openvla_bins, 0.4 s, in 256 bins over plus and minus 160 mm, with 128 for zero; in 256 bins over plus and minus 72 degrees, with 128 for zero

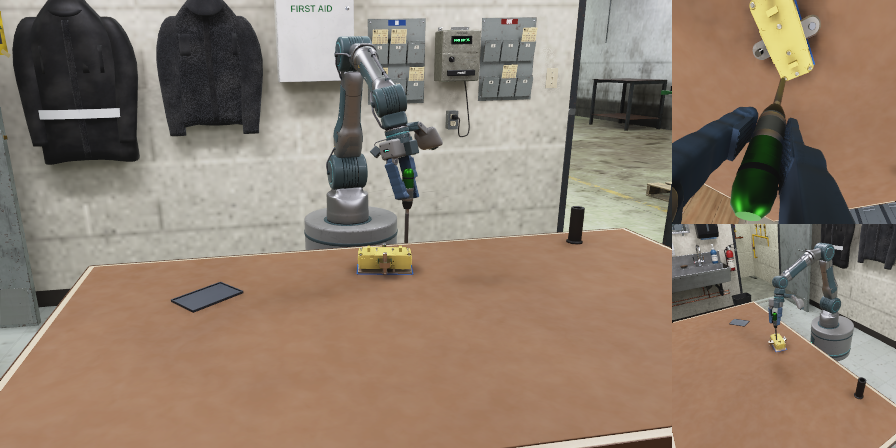R 198 -78 1432, 24 97 7, 69 -22 69, 30. Base. Camera 550, -2 -96 -28

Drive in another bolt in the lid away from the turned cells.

132 128 127 128 127 127 1 128 128 128
